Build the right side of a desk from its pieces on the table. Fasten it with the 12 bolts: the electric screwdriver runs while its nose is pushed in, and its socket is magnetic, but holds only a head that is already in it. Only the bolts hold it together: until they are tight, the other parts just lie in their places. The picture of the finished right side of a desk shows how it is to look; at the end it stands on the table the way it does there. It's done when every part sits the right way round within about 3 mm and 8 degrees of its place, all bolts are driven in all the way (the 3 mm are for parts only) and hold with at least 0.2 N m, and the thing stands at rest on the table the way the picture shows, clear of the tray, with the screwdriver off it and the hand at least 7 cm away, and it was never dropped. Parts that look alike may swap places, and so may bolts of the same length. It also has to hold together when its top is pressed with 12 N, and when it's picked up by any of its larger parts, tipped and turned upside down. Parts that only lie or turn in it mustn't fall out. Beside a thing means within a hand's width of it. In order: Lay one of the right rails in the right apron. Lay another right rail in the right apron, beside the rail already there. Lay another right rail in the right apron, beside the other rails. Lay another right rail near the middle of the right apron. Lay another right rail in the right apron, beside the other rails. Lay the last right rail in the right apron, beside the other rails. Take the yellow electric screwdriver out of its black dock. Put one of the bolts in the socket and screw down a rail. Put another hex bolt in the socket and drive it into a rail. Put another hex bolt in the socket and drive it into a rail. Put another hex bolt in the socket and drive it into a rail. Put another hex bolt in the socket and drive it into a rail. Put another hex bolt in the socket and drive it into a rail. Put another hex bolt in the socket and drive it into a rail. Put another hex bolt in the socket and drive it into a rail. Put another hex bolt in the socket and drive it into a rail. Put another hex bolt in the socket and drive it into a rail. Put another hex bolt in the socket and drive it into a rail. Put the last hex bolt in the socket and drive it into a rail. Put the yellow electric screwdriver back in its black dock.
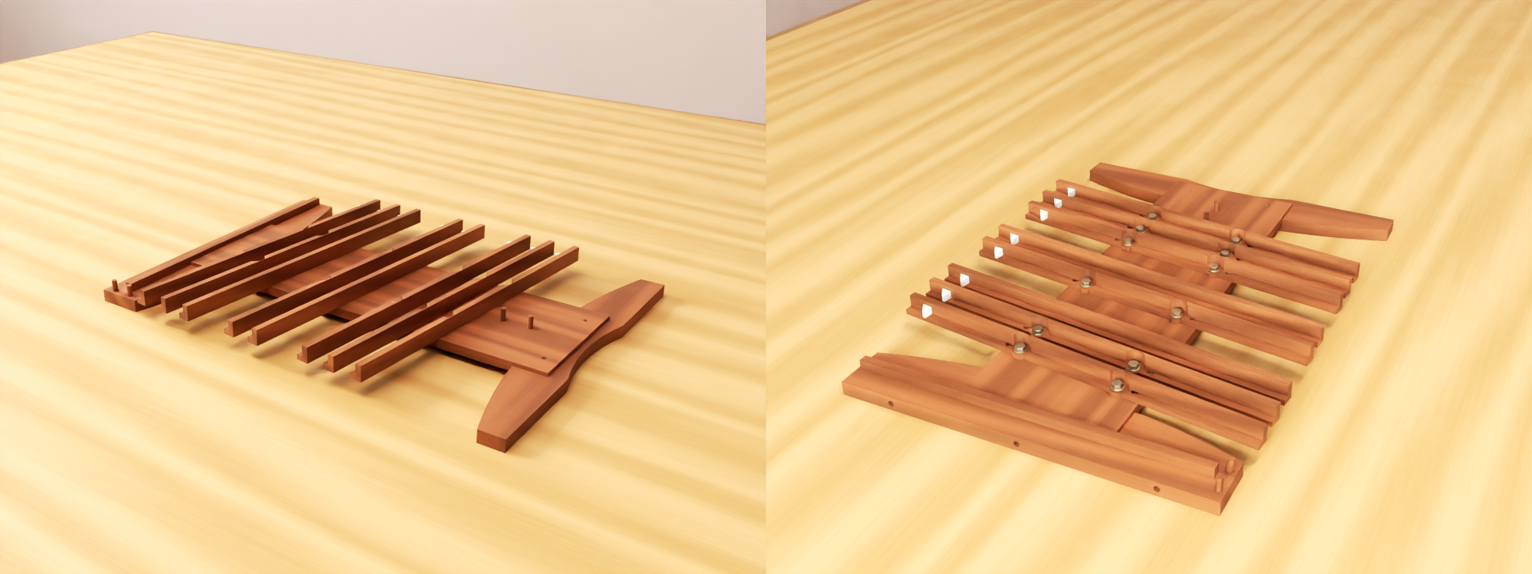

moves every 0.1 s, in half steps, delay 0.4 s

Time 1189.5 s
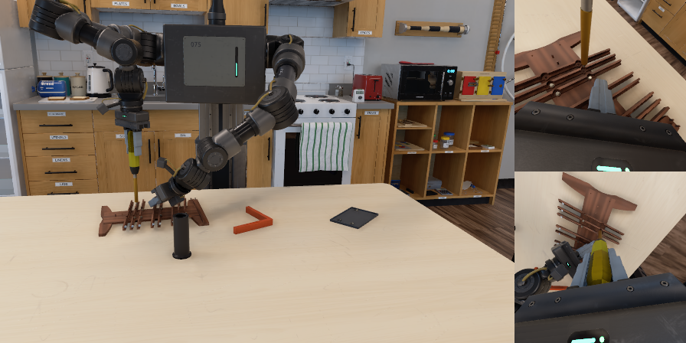C515 R410575565501600500422500563029e355478570 L420615569429558540550500587000e517537567

R501506502
R501504502
R502504501
R500502500
R500502500
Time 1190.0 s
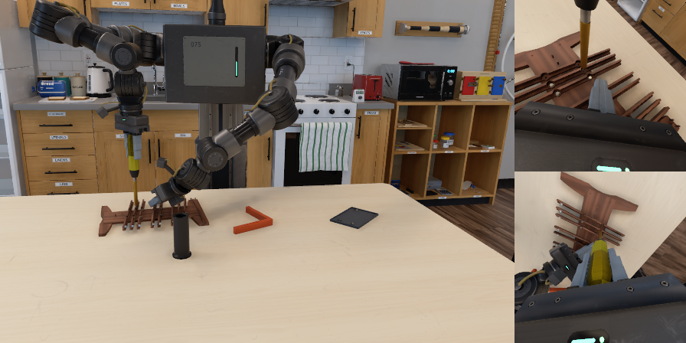C515 R410578565501600500422500563029e355481569 L420615569429558540550500587000e517537567

hold
hold
R501498502
R501498504
hold
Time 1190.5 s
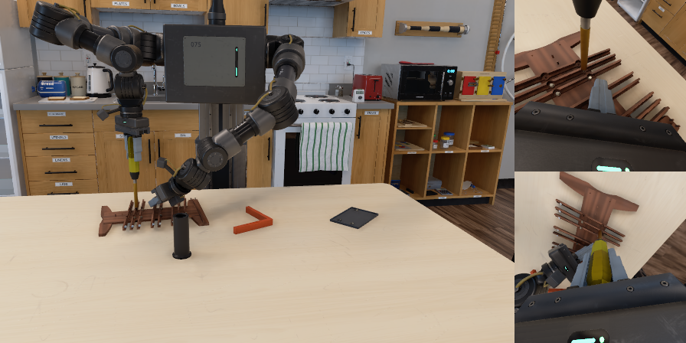C515 R410579565501600500422500563029e356482569 L420615569429558540550500587000e517537567

R498500501
R499500498
R499502498
hold
R500502500
R500502500
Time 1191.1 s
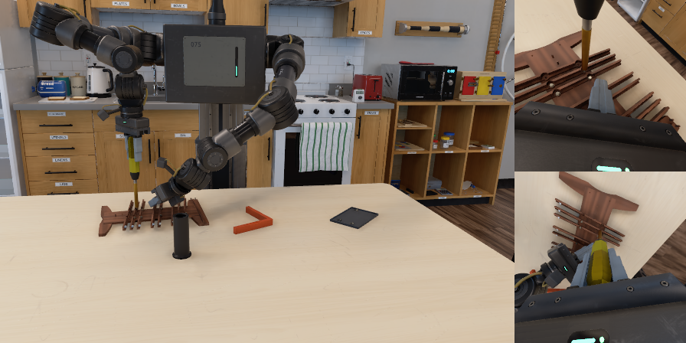C515 R410579566501600500422501563029e355482569 L420615569429558540550500587000e517537567

R501504502
R501504502
hold
R500498500
hold
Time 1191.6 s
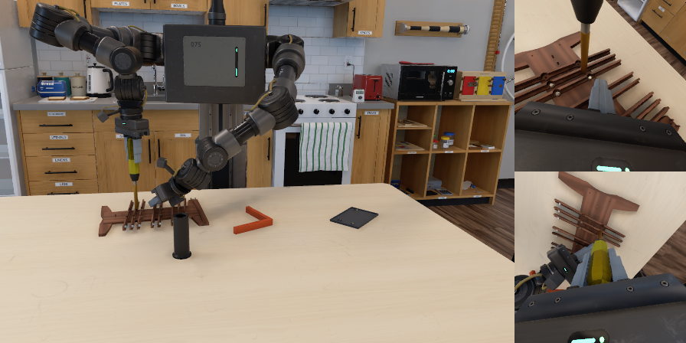C515 R410580565501600500422500563029e355483569 L420615569429558540550500587000e517537567

hold
hold
hold
hold
hold
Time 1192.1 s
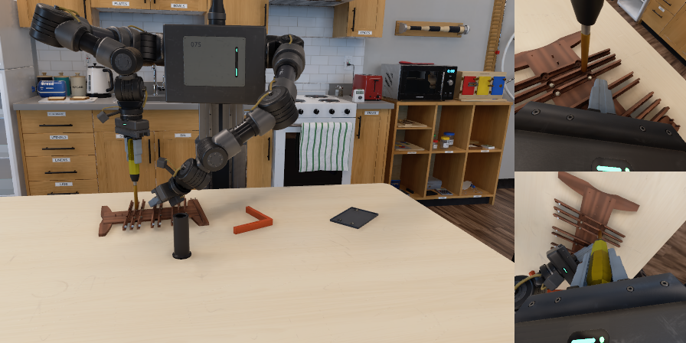C515 R410580566501600500422500563029e355483569 L420615569429558540550500587000e517537567

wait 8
R500500500 L500502500
R500504500 L501504502
R500506500 L501506502
R500508500 L500508500
R500508500 L500508500
L500510500
L500510500
L500512500
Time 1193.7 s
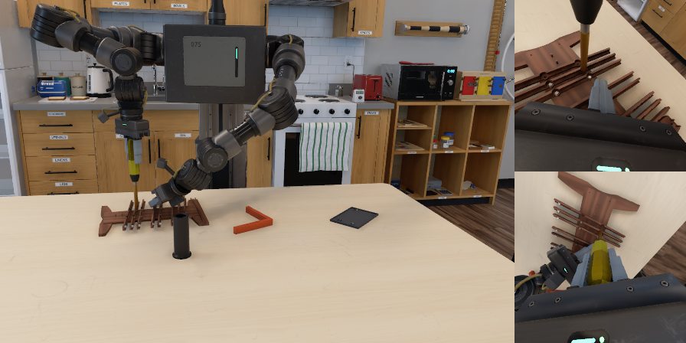C515 R410581566500600500422500563029e356483568 L420615569429558540550501587000e517538567

hold
R500506500
hold
R498506499
hold
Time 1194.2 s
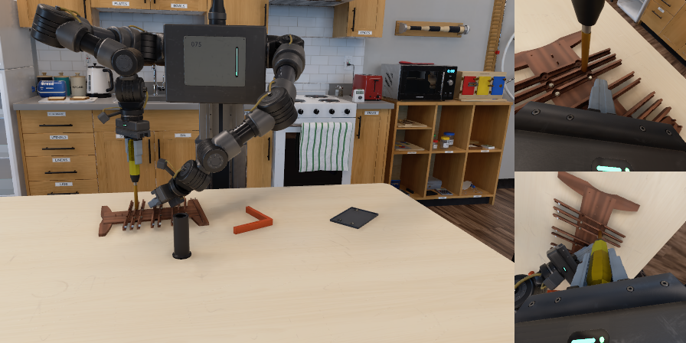C515 R410581566500600500422500563029e356484568 L420616569429557541550501587000e516538567

hold
R500506500
hold
R499506498
hold
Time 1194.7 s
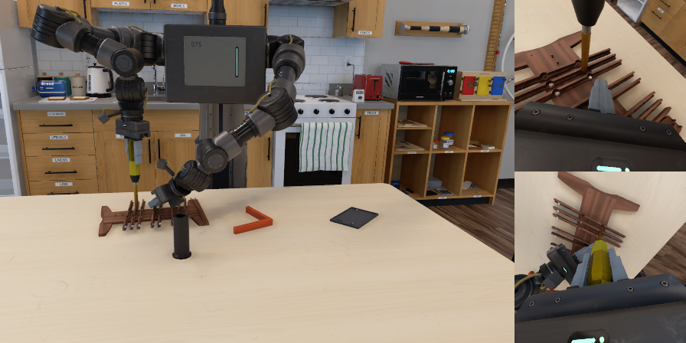C515 R410581566500600500422500563029e356484568 L420616569429557541550501587000e517538567

hold
hold
hold
R499506498
hold
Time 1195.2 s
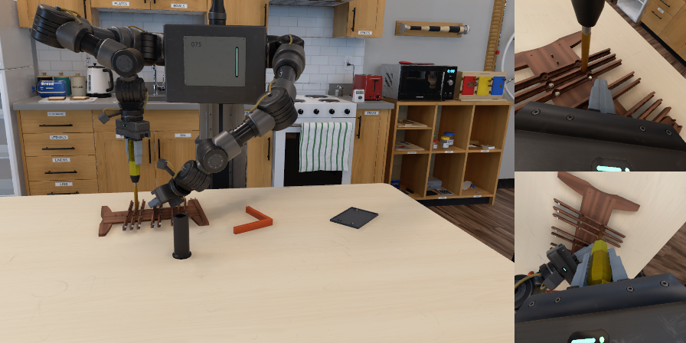C515 R410581566500600500422500563029e356484568 L420616569429557541550501587000e517538567

hold
hold
hold
R498506499
hold
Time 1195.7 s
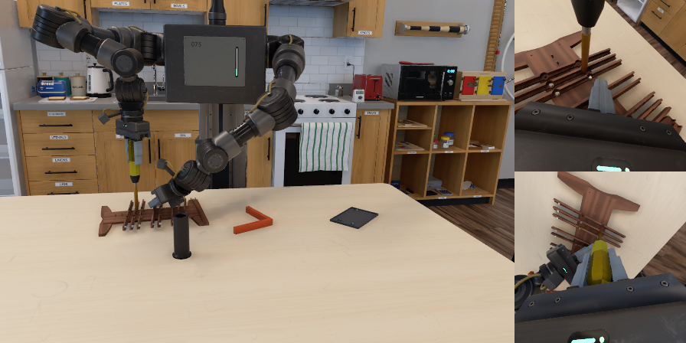C515 R410581566500600500422500563029e356484568 L420616569429557541550501587000e516538567

hold
R498508499
R498508501
hold
R500506500
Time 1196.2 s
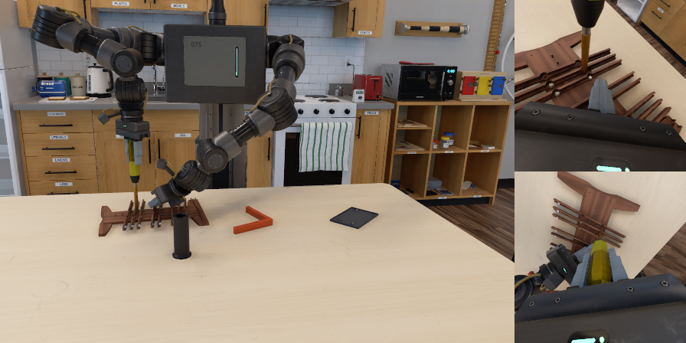C515 R410581566500600500422500563029e356484568 L420616569429557541550501587000e516538567

hold
hold
R499508498
hold
hold
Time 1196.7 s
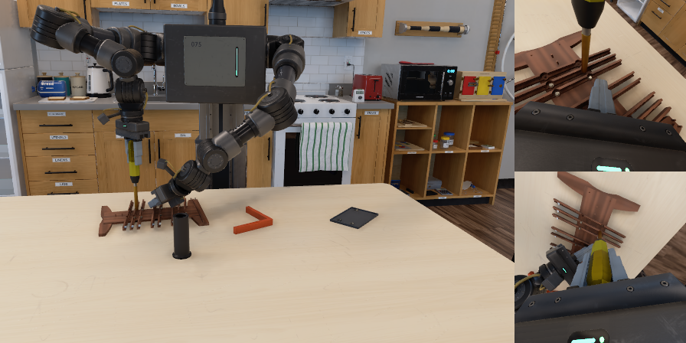C515 R410582566500600500422500563029e356484568 L420616569429557541550501587000e516538567

hold
hold
hold
hold
hold
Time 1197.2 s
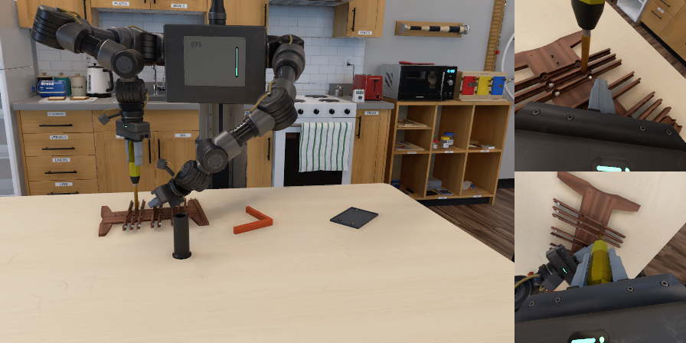C515 R410582566500600500422500563029e356484568 L420616569429557541550501587000e516538567

hold
hold
hold
hold
hold
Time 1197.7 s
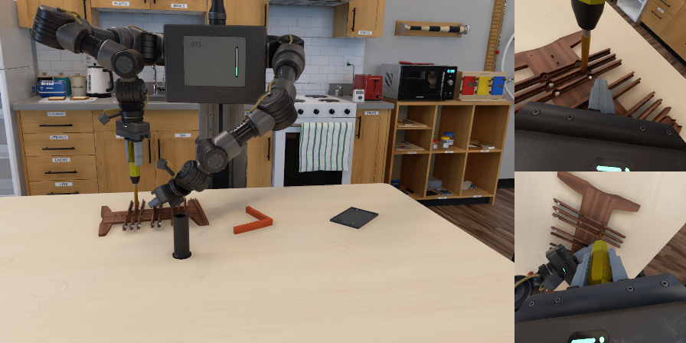C515 R410582566500600500421500562029e356484568 L420616569429557541550501587000e516538567

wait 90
R498500499
R498494499
R498488499
R500480500
R500474500
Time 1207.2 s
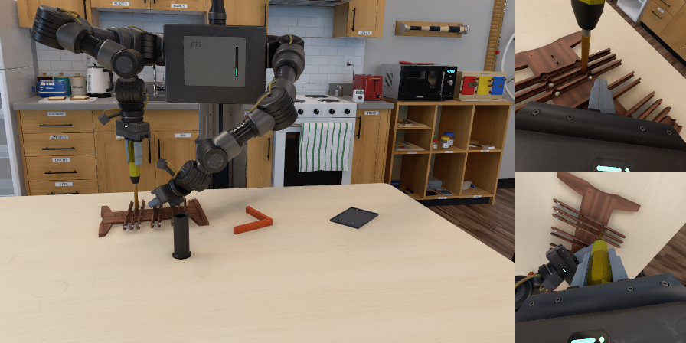C515 R410581566500600500422500563029e356484568 L420616569429557541550501587000e516538567

R502476499
L502504499
L504494501499498496518
L519478503500498494500
L539462506502496491500
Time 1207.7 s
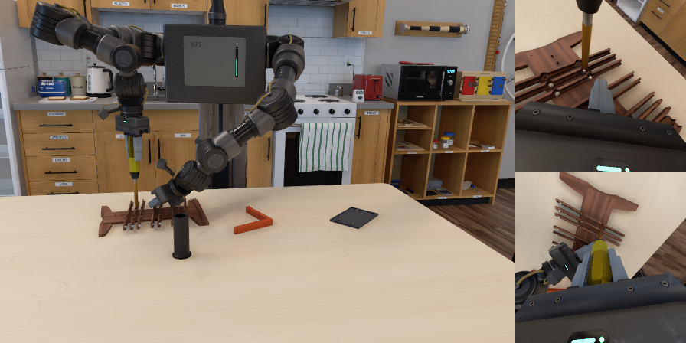C515 R410577566500600500422501563029e355481569 L420616569429557541550500587000e516538567

R502496501 L563458510505492486500
L580464513507488481500
L595476514508484477500
L599484513508484475500
L603484513508482475500
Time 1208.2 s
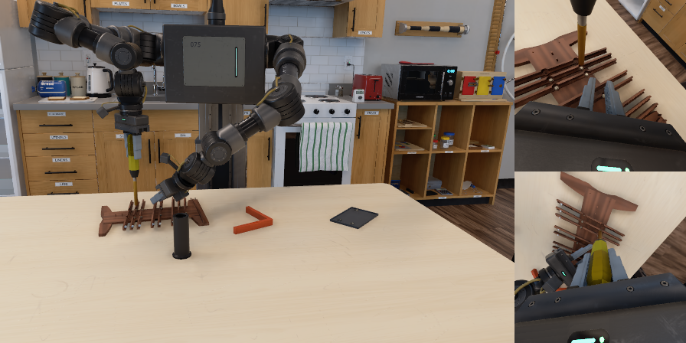C515 R410577566501600500422500563029e355481569 L427610570431561539547496588018e526532564

L608482514508482475500
L612484515508482475500
L612490515508482475500
L612494515508480475500
L616494514507478473500
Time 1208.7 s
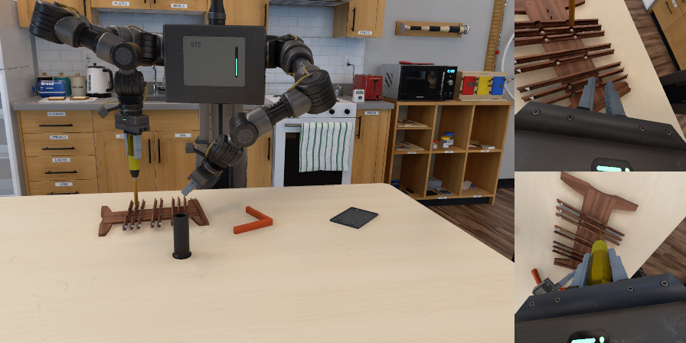C515 R410577565501600500422500563029e355481569 L453604573440573533530482594018e549522563

R498494501 L617490512505478474500e575456525
R500490500 L614488508504478476500
R504482499 L611494511504478476500
R507478496500498500500 L610500518504478476500
R513474488500494500500 L612504517502478477500e563472541
